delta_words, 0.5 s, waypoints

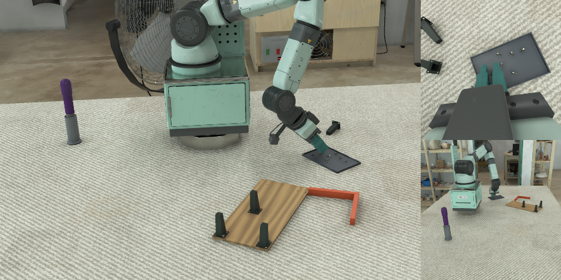R 294 809 1656, 59 78 23, 37 -1 -93, 12. Camera 840, -2 42 91, 100 4 0

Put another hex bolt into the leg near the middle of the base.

R left 4 down 6 near 2 tipaway 5 tipright 14
